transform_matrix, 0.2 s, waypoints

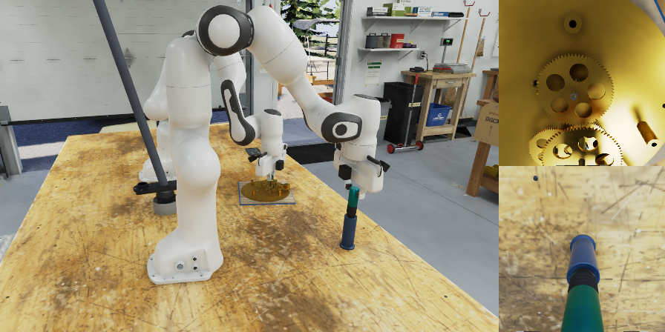R 531 -431 201, 0 0 -100, -1 -100 0, 52. L 440 21 69, 0 0 -100, 77 64 -1, 3. Camera -75 -1236 654, 29 88 -37, 95 -32 0
right matrix: 1.000 -0.005 0.002 0.531 -0.005 -1.000 0.003 -0.431 0.002 -0.003 -1.000 0.201; gripper: 0.052
left matrix: -0.639 0.769 -0.003 0.440 0.769 0.639 -0.005 0.021 -0.002 -0.006 -1.000 0.069; gripper: 0.003

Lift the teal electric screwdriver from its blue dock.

right matrix: 1.000 -0.005 0.005 0.530 -0.005 -1.000 0.002 -0.431 0.005 -0.002 -1.000 0.187
left matrix: -0.639 0.769 -0.003 0.441 0.769 0.639 -0.005 0.023 -0.002 -0.005 -1.000 0.069; gripper: 0.000
